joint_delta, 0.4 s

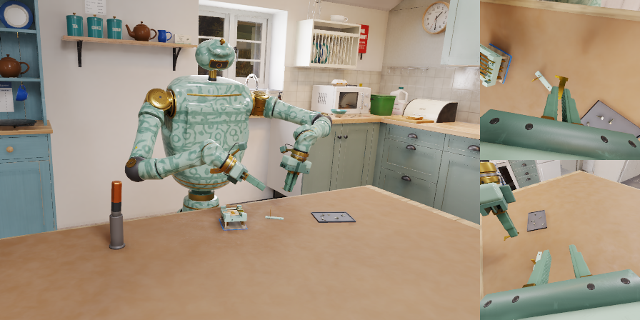R joints 46 29 -44 108 75 -63 -2, 543 -18 156, 42 74 -53, 90 -42 11, 34. L joints 84 43 -84 103 116 -93 82, 477 154 107, -7 -24 -97, 5 97 -24, 9. Torso joints 277. Base. Camera 1618 -724 549, -84 49 -23, 49 87 4

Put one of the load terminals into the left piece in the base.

R500500500500500500499500 L528381493316580576782491
